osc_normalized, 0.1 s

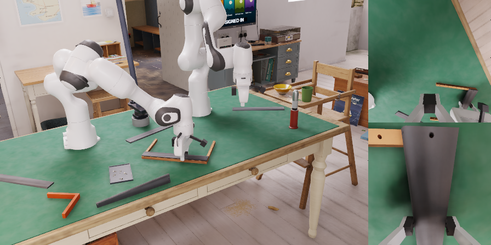R 526 -20 24, 5 -5 -100, 70 -71 7, 46. L 520 321 198, 0 0 -100, 81 -59 0, 0. Camera 1823 -744 797, -81 45 -38, 51 86 -5

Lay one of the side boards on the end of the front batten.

[0.003, 0.000, 0.000, 0.000, -0.001, 0.007, -0.06, 0.000, 0.000, 0.000, 0.000, 0.000, 0.000, 0.91]
